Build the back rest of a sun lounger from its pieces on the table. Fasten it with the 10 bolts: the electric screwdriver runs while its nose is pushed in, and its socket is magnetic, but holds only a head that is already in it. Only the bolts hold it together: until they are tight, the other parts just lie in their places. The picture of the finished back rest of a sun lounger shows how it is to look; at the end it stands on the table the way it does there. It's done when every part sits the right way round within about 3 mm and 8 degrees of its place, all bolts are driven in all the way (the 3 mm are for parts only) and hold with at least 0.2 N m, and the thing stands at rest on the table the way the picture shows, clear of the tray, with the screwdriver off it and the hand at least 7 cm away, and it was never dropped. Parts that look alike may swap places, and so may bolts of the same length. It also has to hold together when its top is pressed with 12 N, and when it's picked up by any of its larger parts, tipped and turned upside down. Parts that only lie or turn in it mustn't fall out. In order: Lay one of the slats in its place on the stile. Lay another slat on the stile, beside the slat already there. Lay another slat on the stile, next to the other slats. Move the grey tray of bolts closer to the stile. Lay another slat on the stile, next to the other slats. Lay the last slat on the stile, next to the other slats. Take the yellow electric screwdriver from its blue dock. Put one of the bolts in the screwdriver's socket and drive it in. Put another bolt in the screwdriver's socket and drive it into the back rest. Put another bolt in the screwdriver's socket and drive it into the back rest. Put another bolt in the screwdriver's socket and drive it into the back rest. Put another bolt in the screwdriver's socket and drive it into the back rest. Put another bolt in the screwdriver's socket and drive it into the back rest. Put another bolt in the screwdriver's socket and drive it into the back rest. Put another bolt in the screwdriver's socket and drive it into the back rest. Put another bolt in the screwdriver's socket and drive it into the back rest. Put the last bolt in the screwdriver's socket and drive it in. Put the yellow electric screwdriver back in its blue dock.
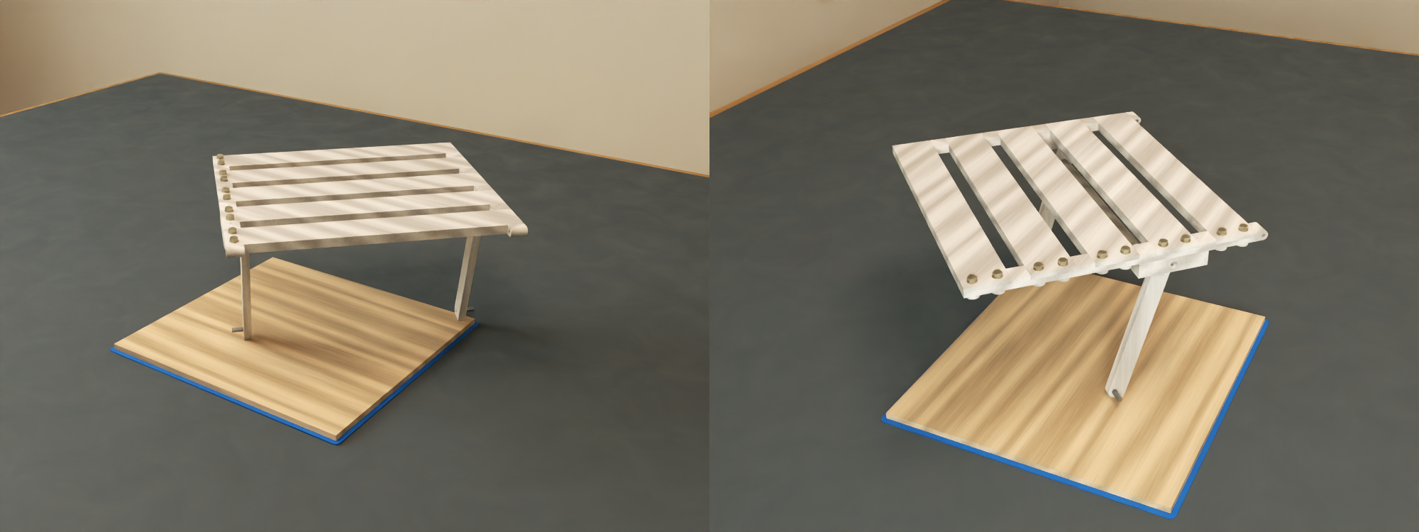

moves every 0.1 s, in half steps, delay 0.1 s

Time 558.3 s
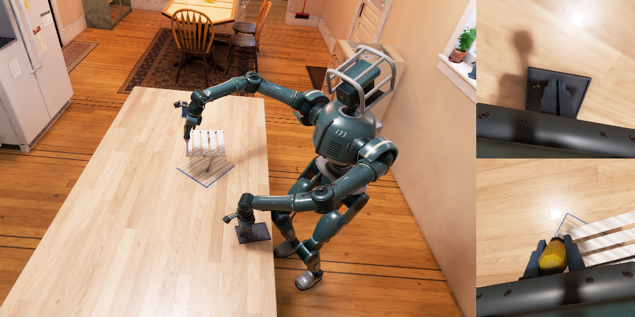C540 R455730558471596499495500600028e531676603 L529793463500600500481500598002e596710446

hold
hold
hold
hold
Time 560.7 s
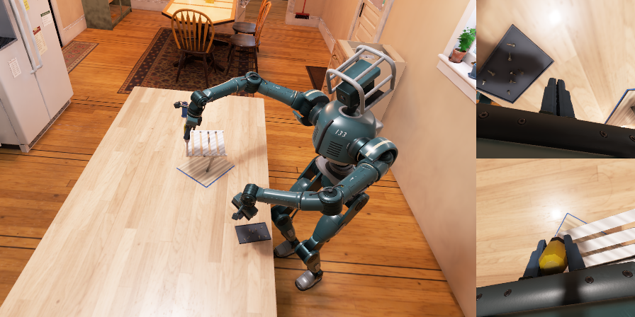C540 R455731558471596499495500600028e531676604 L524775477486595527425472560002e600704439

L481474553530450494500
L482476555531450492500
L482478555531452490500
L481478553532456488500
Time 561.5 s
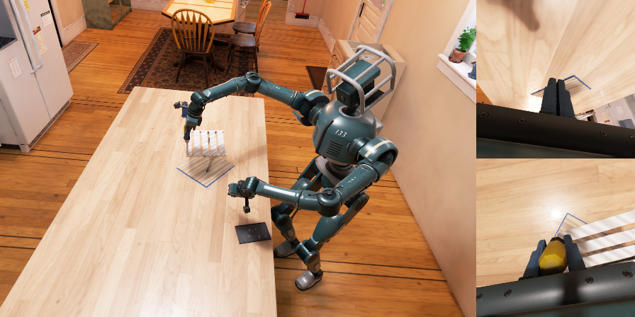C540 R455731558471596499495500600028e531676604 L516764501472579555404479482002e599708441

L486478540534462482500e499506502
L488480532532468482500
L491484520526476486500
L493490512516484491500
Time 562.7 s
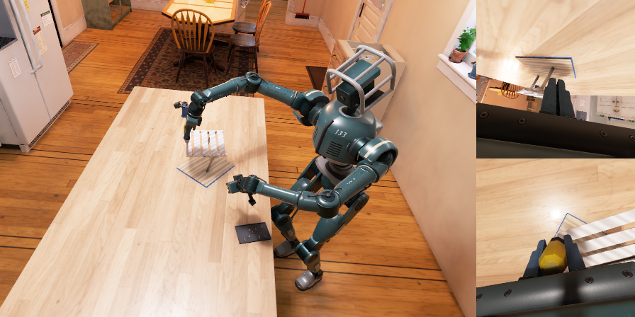C540 R455731558471596499495500600028e531677604 L513759508465567566412501453002e599710441

R503506514486500503500
R504506525475500504500
R506506532468500506500
R507508534466500507500
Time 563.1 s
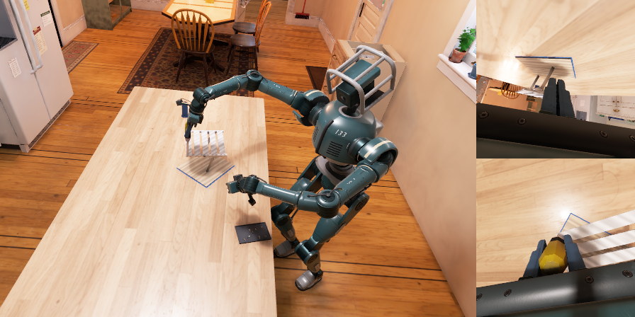C540 R456731562469594486495513599028e533678612 L513759508465567566412501453002e599710441

R506508536465500509500
R506510536466502507500
R507512534468502507500
R505504527476500506500
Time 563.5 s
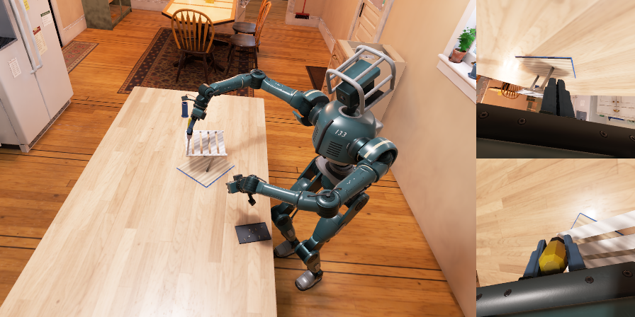C540 R457733570464585462494539592028e539684629 L513759508465567566412501453002e599710441

R504490518490500503500
R503480510
R503474510
R503480510
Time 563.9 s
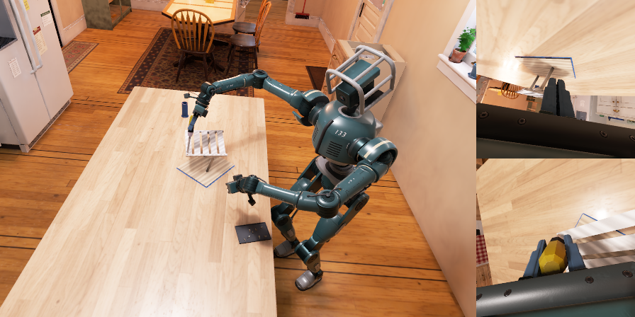C540 R458731573462581456493545589028e543686636 L513759508465567566412501453002e599710441

hold
R502496501
R500498500
hold
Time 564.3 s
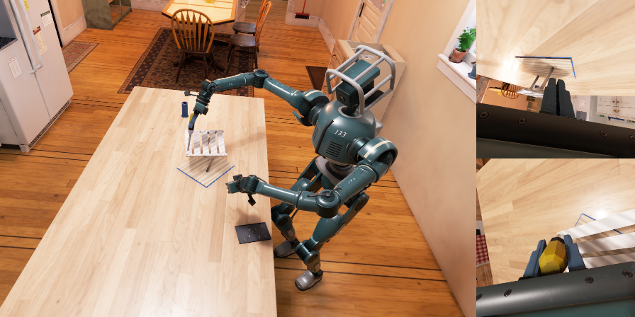C540 R458729574462581456493545589028e544686637 L513759508465567566412501453002e599710441

hold
hold
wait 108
R501490504500504500500
R499476508501512498500e503484499
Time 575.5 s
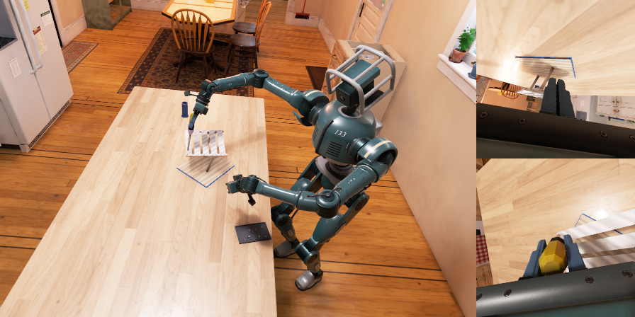C540 R458729575462581456493545589028e544686637 L513759508465567566412501453002e599710441

R496458524506524496500
R491442542511540493500
R490444564513552492500
R485460584515560495500
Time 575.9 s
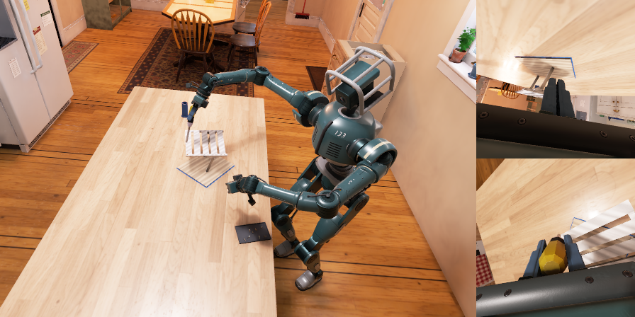C540 R457719581457585470516540590028e545682636 L513759508465567566412501453002e599711441

R484490592514564497500
R485522590513566500500
R489548579513560505500
R494564559512552507500
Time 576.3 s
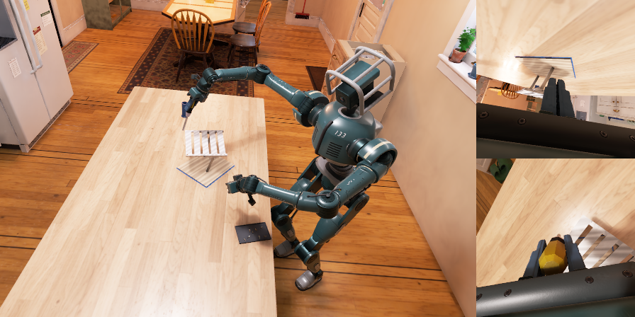C540 R454720601451587502557531576028e545679636 L513759508465567566412501453002e599711441

R500562534509538505500
R505550515505522504500e496504499
R504536506501510503500
R504520501
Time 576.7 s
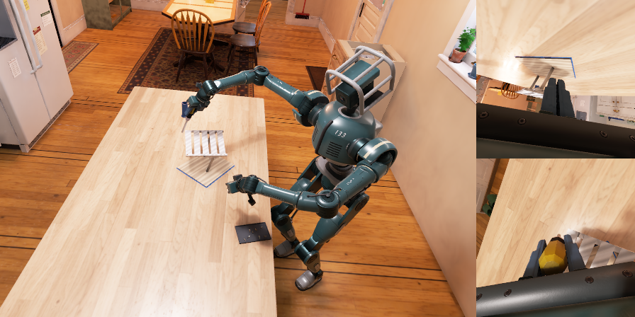C540 R454733607450585519573530561028e544681636 L513759508465567566412501453002e599710441

R504510501
hold
hold
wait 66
R504498499
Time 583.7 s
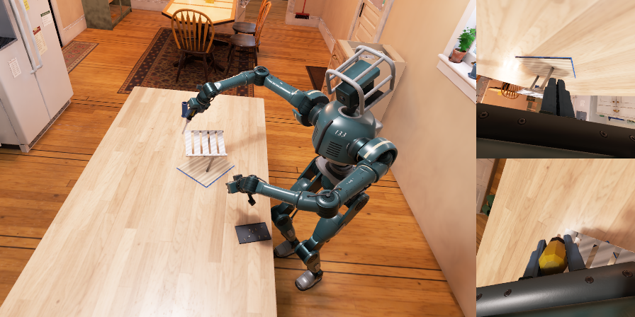C540 R454734608450585519573530561028e545682636 L513759508465567566412501453002e599710441

R508500501
R510498502
R508498501
R506498500
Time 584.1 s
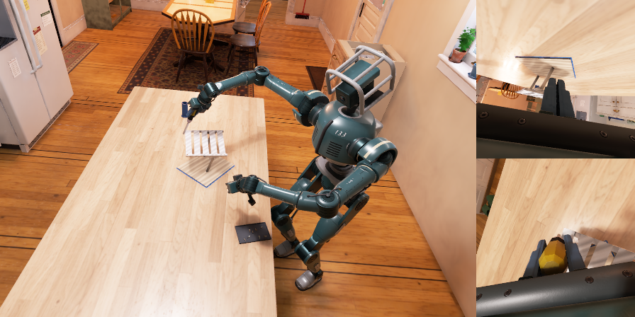C540 R456734608450585519573530561028e545682638 L513759508465567566412501453002e599710441

hold
R504500499
R506500500
hold
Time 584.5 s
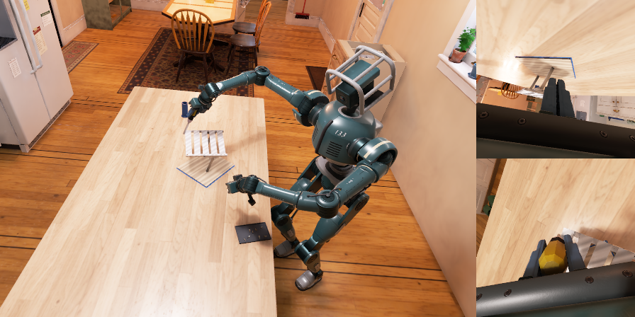C540 R456734608449584519573530561028e546683638 L513759508465567566412501453002e599710441

hold
hold
hold
hold
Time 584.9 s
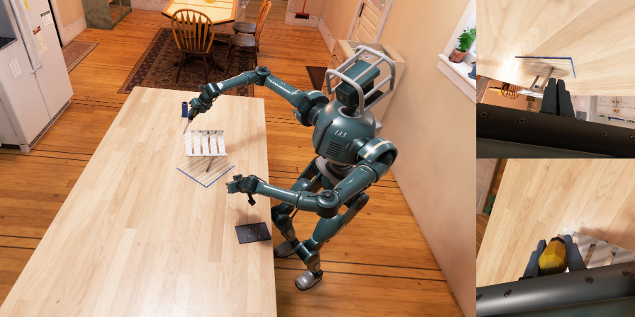C540 R456734608449584518573531561028e546683639 L513759508465567566412501453002e599710441

hold
hold
hold
hold
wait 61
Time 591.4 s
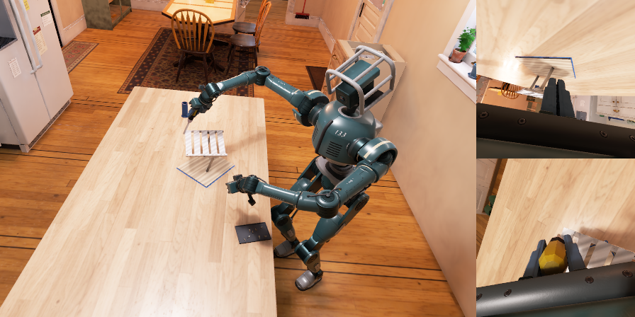C540 R456734608449584518573531561028e546683639 L513759508465567566412501453002e599710441

R506500502
hold
R506500500
R508500501
hold
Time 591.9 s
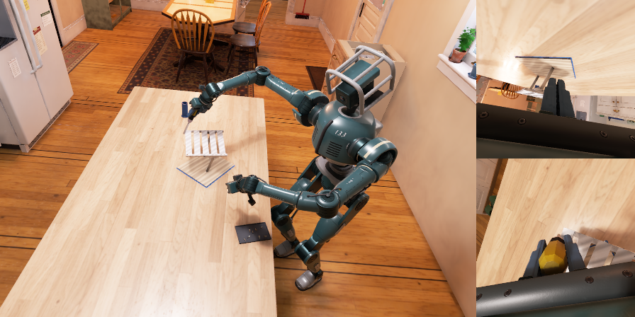C540 R456734608448584518573531561028e547683639 L513759508465567566412501453002e599710441

hold
hold
hold
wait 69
R502502501
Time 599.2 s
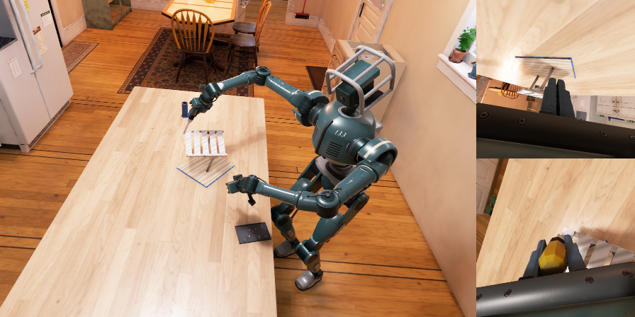C540 R457734608448584518573532561028e547683640 L513759508465567566412501453002e599710441

R496502499
R492502499
R492500499
R494490498
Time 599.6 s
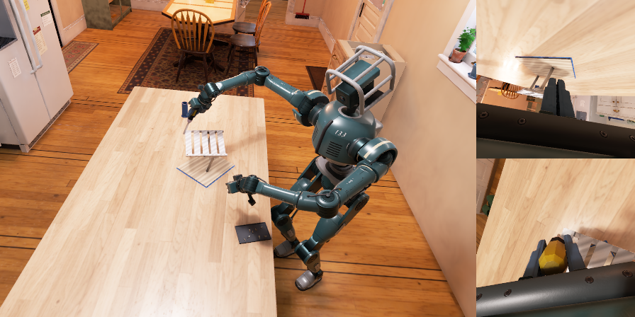C540 R455734608450585519573530561028e546683638 L513759508465567566412501453002e599710441

R497478497
R500462489501502496500
R500448477501504492500
R501444451500506489500
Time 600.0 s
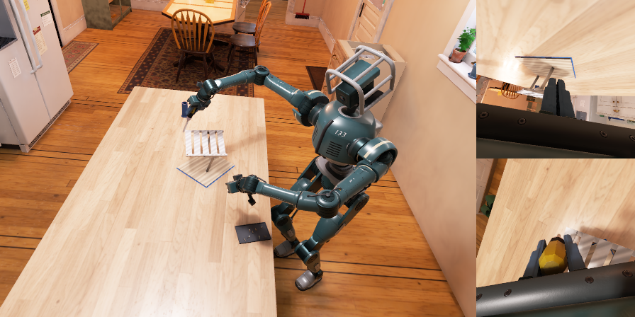C540 R455729606453586519575528560028e545681636 L513759508465567566412501453002e599710441

R500448428501506485500
R501460413502506484500
R501474403502506484500
R502486401502506484500
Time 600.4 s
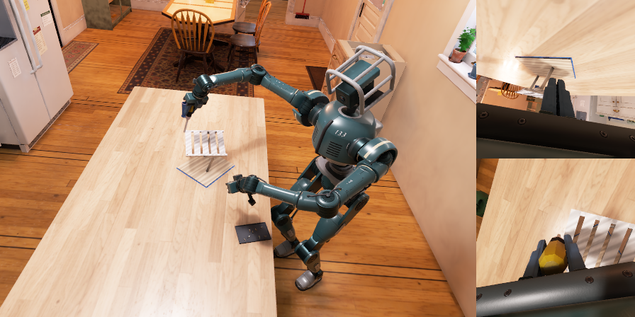C540 R455719590464591522580518557028e538674623 L513759508465567566412501453002e599710441

R502494401502506484500
R501506403500506483500
R502520411500506483500
R504534431500506487500
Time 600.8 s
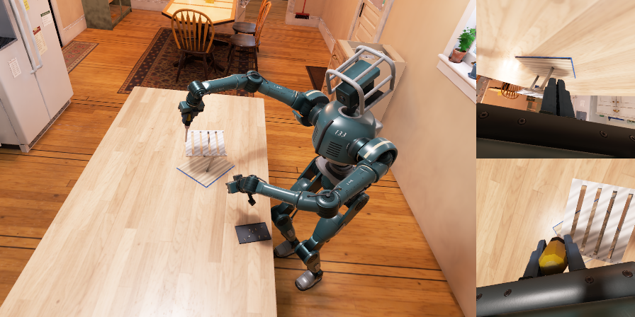C540 R456719569477594524584507553028e531673599 L513759508465567566412501453002e599710441

R502542452502504490500
R500532477500502494500
R502520490
R501506498500502500500
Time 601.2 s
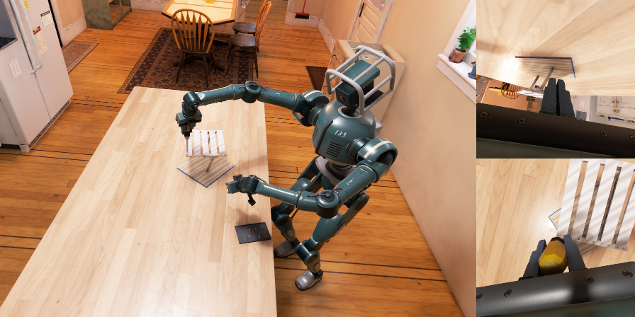C540 R457727560485596525586501551028e529679584 L513759508465567566412501453002e599710441

hold
hold
hold
hold
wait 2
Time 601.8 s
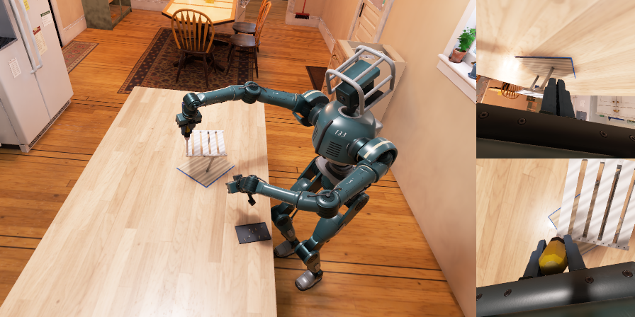C540 R457727560485596525586500550028e529679583 L513759508465567566412501453002e599710441

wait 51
R500500500
R500506500
R501508498
R501508498500496500500
R500506500500492500500
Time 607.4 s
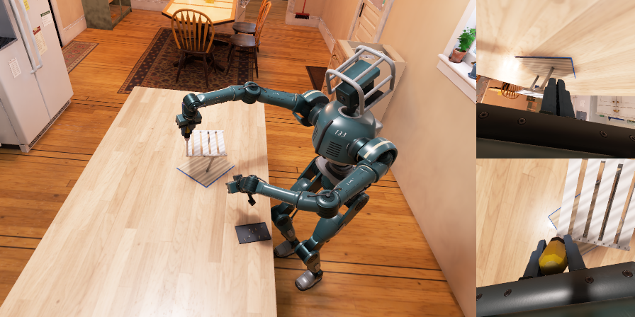C540 R457729560485596525586500550028e529679583 L513759508465567566412501453002e599710441

R500504500500492500500
R500504500500494500500
R500502500500494500500
R500502500500492500500
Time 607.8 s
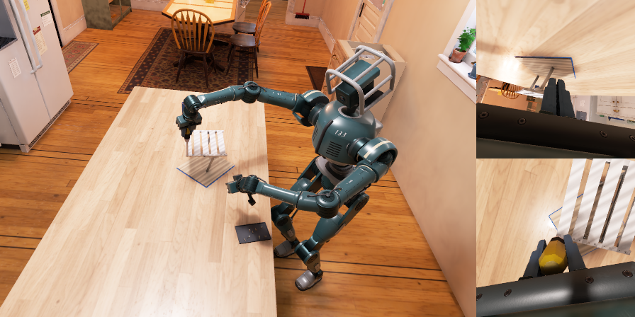C540 R456730559483596525584500555028e529680585 L513759508465567566412501453002e599710441

R500500500500490500500
R500500500500492500500
hold
hold
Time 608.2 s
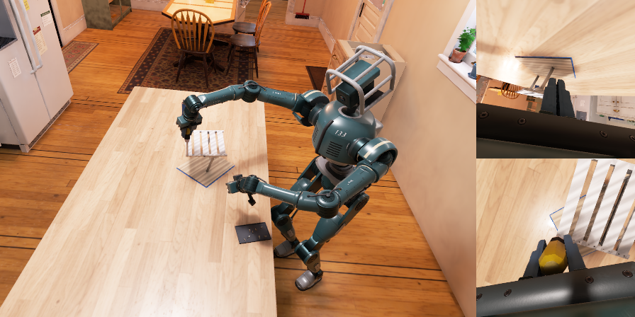C540 R456731560482596523580501560028e529679587 L513759508465567566412501453002e599710441

hold
hold
hold
hold
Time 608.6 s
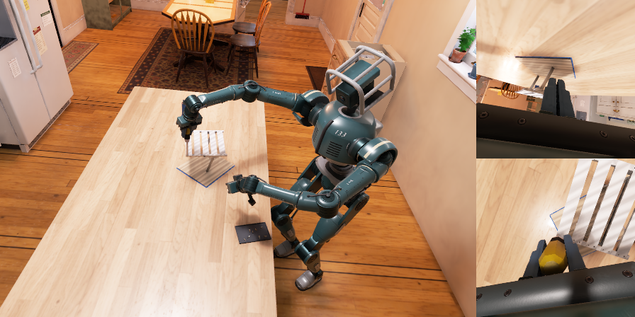C540 R456731560482596523580500560028e529679587 L513759508465567566412501453002e599710441

hold
hold
hold
hold
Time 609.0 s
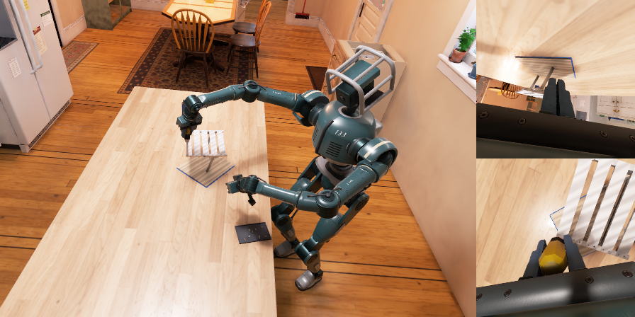C540 R456731560482596523580500560028e529679587 L513759508465567566412501453002e599710441

hold
hold
hold
hold
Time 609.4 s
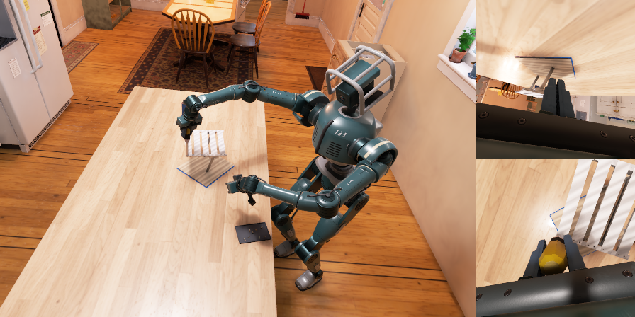C540 R456731559482596523580500560028e529679587 L513759508465567566412501453002e599710441

hold
hold
hold
hold
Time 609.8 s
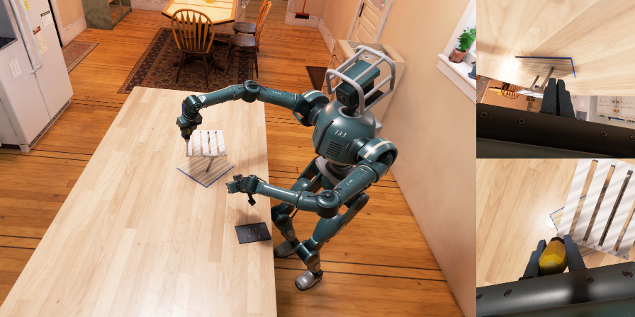C540 R456731559482596523580500560028e529679587 L513759508465567566412501453002e599710441

hold
hold
hold
hold
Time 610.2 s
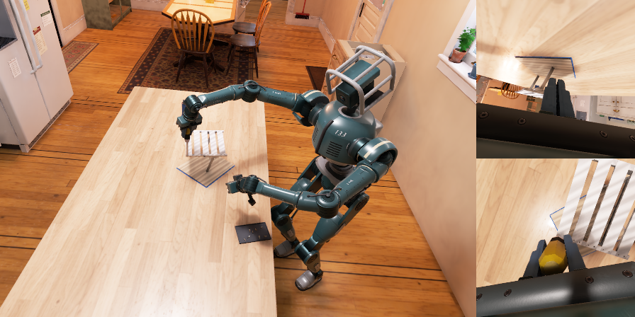C540 R456731559482596523580500560028e529679587 L513759508465567566412501453002e599710441

hold
hold
hold
hold
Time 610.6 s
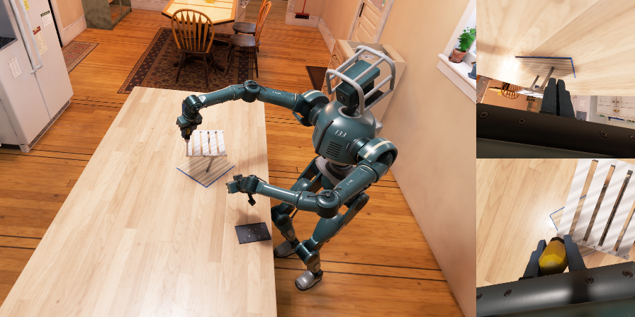C540 R456731559482596523580500560028e529679587 L513759508465567566412501453002e599710441

hold
hold
hold
hold
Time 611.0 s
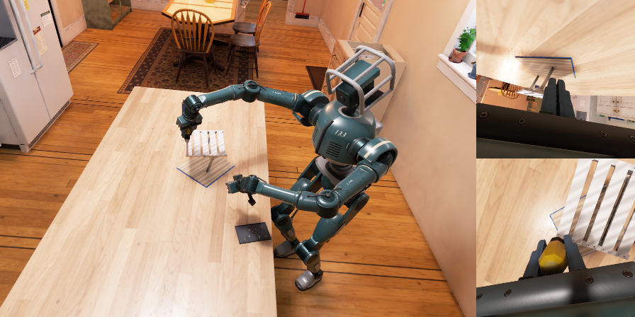C540 R456731560482596523580500560028e529679587 L513759508465567566412501453002e599710441

hold
hold
hold
hold
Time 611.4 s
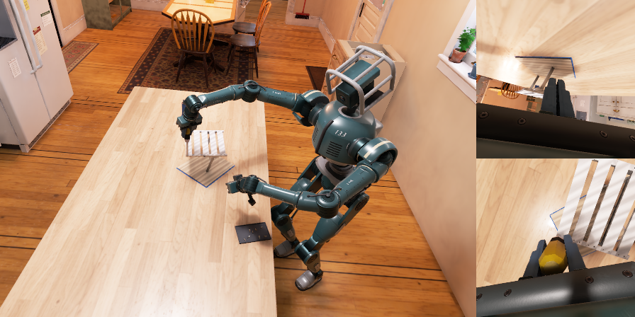C540 R456731560482596523580500560028e529679587 L513759508465567566412501453002e599710441

hold
hold
hold
hold
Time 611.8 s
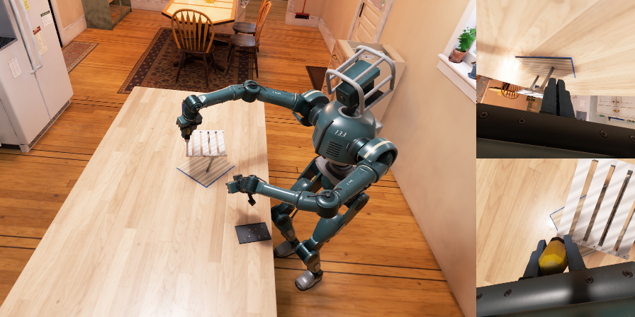C540 R456731560482596523580500560028e529679587 L513759508465567566412501453002e599710441

hold
hold
hold
hold
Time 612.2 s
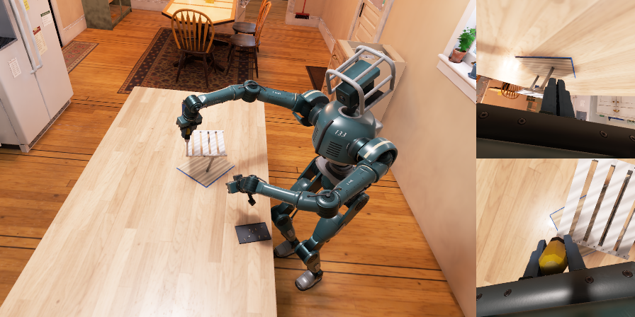C540 R456731560482596523580500560028e529679587 L513759508465567566412501453002e599710441

hold
hold
hold
hold
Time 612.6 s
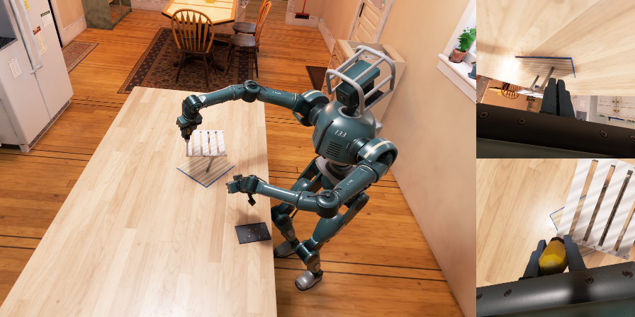C540 R456731560482596523580500560028e529679587 L513759508465567566412501453002e599710441

hold
hold
hold
hold
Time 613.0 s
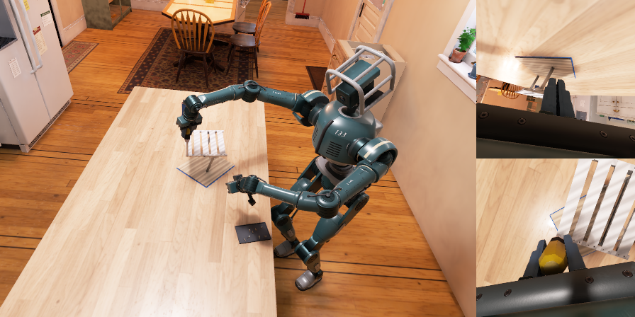C540 R456731559482596523580500560028e529679587 L513759508465567566412501453002e599710441

hold
hold
hold
hold
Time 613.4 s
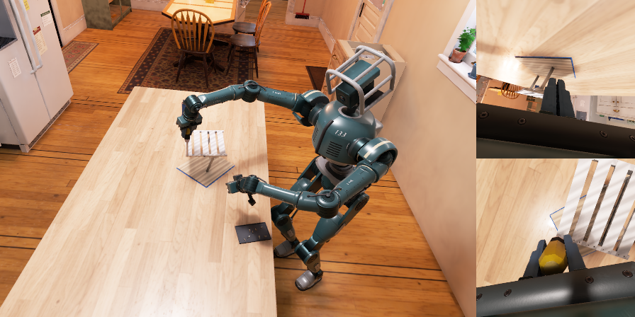C540 R456731560482596523580500560028e529679587 L513759508465567566412501453002e599710441

hold
hold
hold
hold
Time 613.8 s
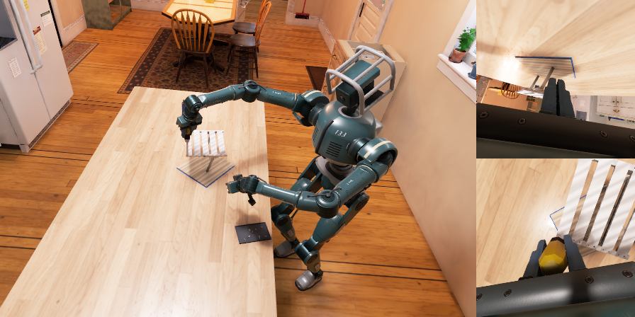C540 R456731559482596523580500560028e529679587 L513759508465567566412501453002e599710441

hold
hold
hold
hold
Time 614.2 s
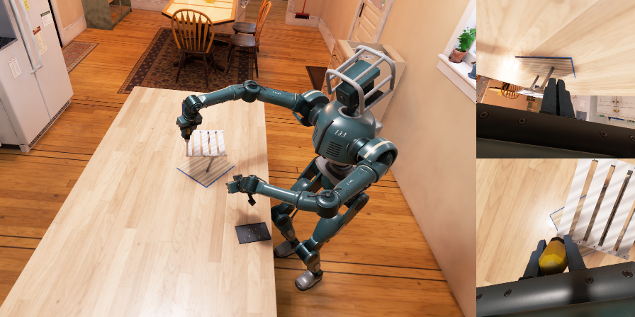C540 R456731559482596523580500560028e529679587 L513759508465567566412501453002e599710441

hold
hold
hold
hold
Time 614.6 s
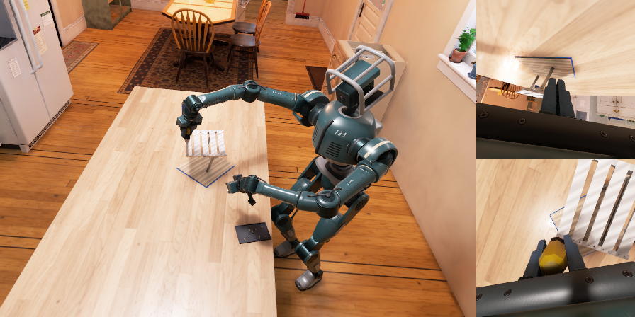C540 R456731559482596523580500560028e529679587 L513759508465567566412501453002e599710441

hold
hold
hold
hold
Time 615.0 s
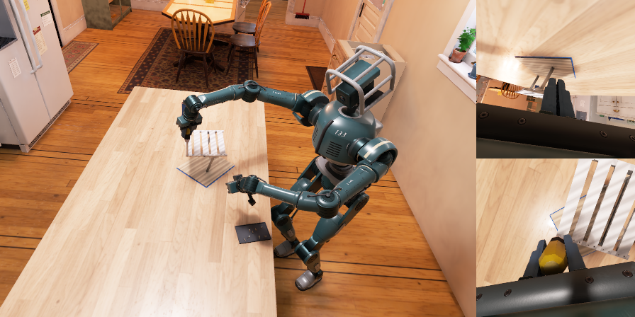C540 R456731559482596523580500560028e529679587 L513759508465567566412501453002e599710441

hold
hold
hold
hold
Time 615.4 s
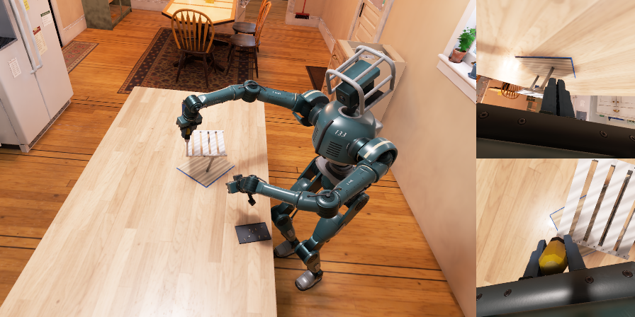C540 R456731560482596523580500560028e529679587 L513759508465567566412501453002e599710441

hold
hold
hold
hold
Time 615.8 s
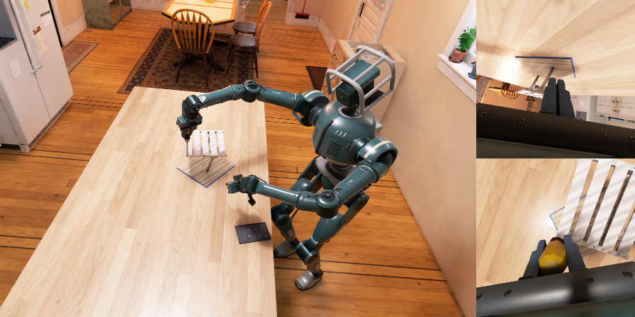C540 R456731560482596523580500560028e529679587 L513759508465567566412501453002e599710441

hold
hold
hold
hold
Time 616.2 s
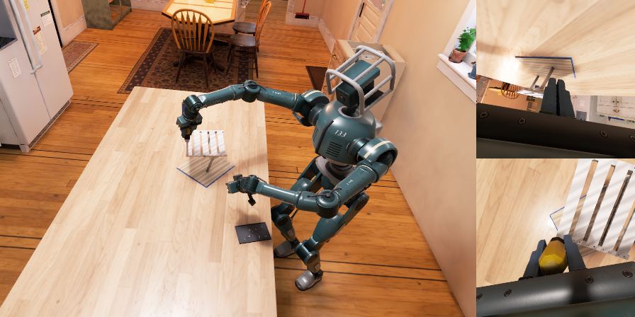C540 R456731559482596523580500560028e529679587 L513759508465567566412501453002e599710441

hold
hold
hold
hold
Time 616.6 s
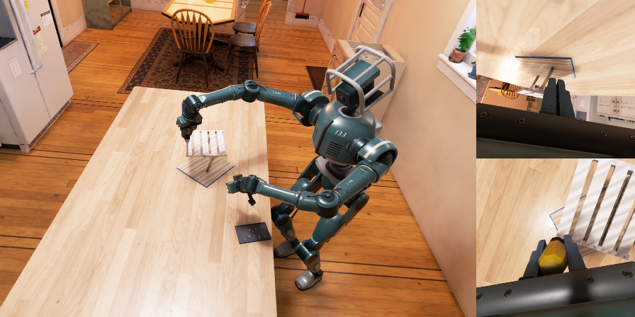C540 R456731560482596523580500560028e529679587 L513759508465567566412501453002e599710441

hold
hold
hold
hold
